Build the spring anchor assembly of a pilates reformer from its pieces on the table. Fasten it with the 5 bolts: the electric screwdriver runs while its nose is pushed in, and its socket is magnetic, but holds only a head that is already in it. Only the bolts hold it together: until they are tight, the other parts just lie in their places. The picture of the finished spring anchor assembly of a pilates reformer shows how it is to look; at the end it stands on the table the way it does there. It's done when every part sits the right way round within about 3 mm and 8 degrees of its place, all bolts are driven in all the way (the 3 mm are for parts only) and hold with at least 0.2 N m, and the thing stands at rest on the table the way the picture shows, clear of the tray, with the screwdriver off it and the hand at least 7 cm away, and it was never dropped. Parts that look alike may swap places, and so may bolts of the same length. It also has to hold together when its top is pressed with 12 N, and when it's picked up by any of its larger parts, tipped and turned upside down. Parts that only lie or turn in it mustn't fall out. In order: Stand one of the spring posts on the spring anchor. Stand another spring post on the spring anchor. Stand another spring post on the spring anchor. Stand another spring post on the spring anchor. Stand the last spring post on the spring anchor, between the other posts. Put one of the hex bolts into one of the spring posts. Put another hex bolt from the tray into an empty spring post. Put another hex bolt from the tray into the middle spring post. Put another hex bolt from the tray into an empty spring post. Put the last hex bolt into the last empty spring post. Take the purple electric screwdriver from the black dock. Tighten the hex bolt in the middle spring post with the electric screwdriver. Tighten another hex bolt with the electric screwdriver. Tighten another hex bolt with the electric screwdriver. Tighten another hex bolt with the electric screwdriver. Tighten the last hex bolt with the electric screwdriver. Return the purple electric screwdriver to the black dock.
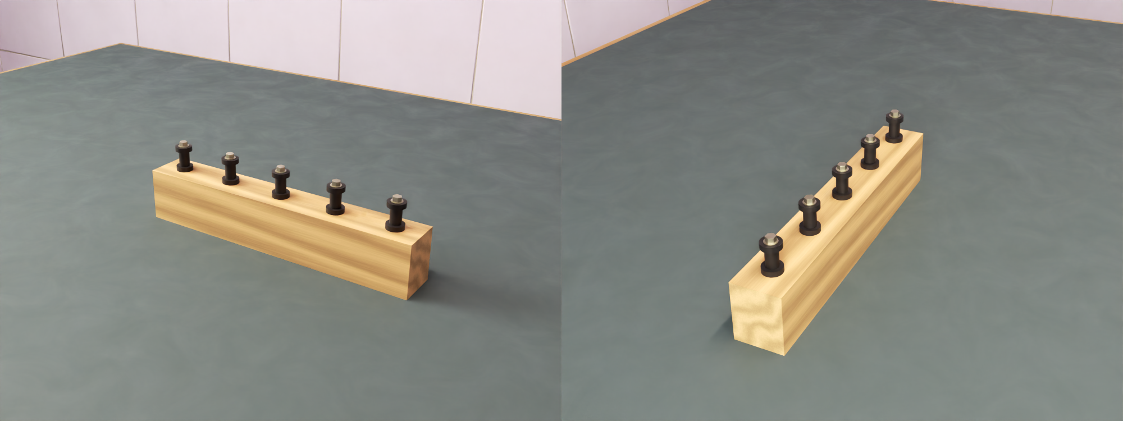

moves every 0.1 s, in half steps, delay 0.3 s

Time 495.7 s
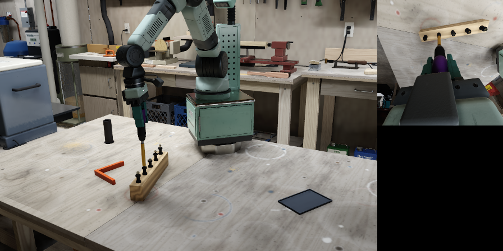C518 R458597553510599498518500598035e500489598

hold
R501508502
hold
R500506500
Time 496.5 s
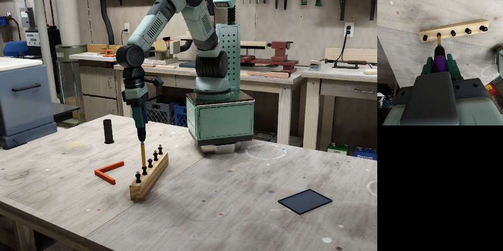C518 R458597553510599498518500598035e499489598

R500508500
hold
hold
R501508502
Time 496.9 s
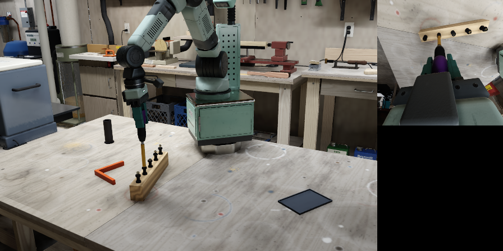C518 R458598552510599498518500598035e499489598

hold
hold
hold
R500506500
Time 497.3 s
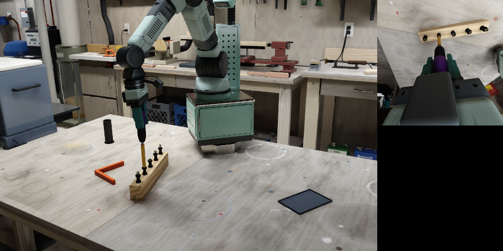C518 R458598553510599498518500598035e499489598

hold
R502508499
hold
hold
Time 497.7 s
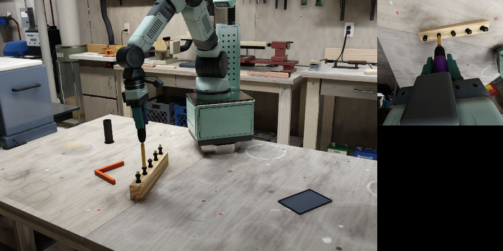C518 R458598553510599498519500598035e499489598

R499506498
R501508497
hold
R502506499
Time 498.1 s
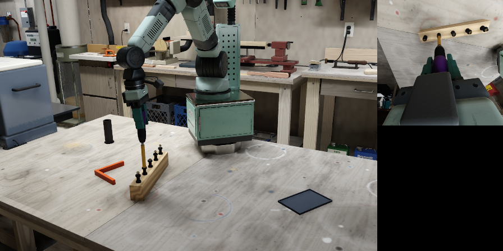C518 R458598552510599498518500598035e499490598

hold
hold
R500502500
R500498500
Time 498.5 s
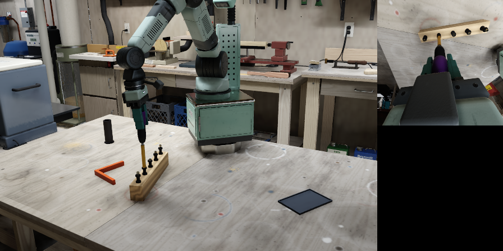C518 R458599552510600499518499598035e499490597

R500498500
hold
hold
hold
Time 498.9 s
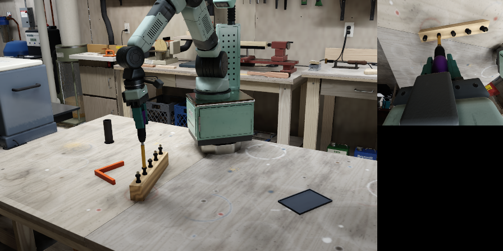C518 R458598552510599498518500598035e499489598

hold
hold
hold
hold
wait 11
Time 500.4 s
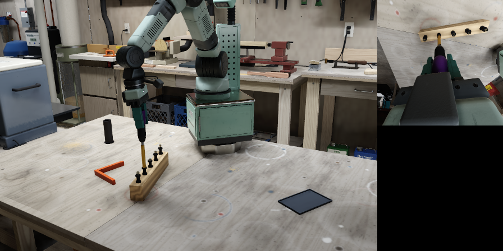C518 R458598553510599498518500598035e499489598

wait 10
R502500499500498500500
R502500499500494500500
R502496499499492498500
R501490502
R500484500
R500480500500500500500
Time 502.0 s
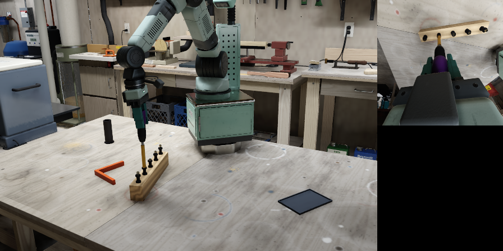C518 R458598552510600499517500599035e499489598

R498478497
R497472490
R494474475
R489484455
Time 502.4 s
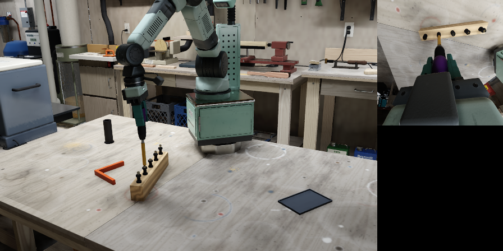C518 R458595553511599499514500599035e500488599

R488494444
R490500445
R495506456
R498514473
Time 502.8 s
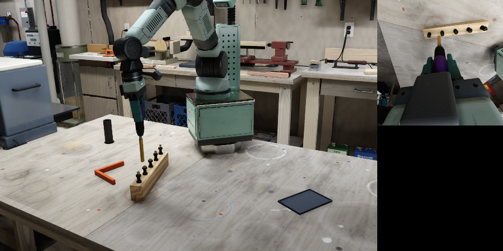C518 R457591547510599499514500599035e500489597

R500514488
hold
hold
hold
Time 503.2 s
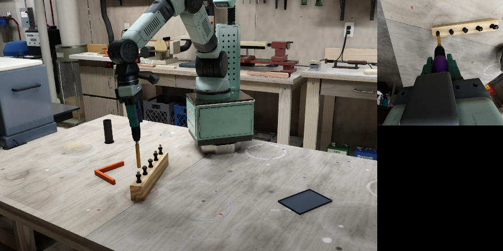C518 R455592537510599499514500599035e498495591

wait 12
R497500499
R496502500
R496504500
R497506499
R497506499
